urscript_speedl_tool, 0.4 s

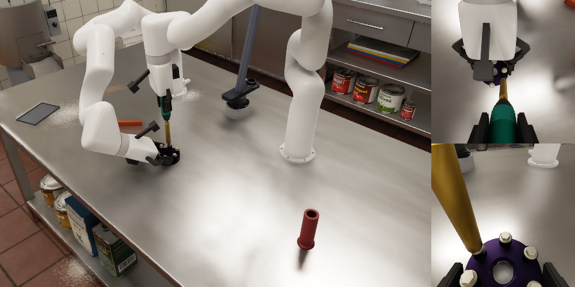R -177 837 1088, 77 52 37, 43 0 -90, 83. L -165 653 1124, 3 100 2, -46 0 89, 32. Camera 861, 0 59 81, 100 0 0

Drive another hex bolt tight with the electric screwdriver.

speedl(in_tool([0.000, 0.000, 0.000, 0.00, 0.00, 0.00]), a=5) # right
rq_move(26) # right
speedl(in_tool([-0.001, 0.002, 0.011, 0.00, 0.00, 0.00]), a=5) # left
rq_move(255) # left
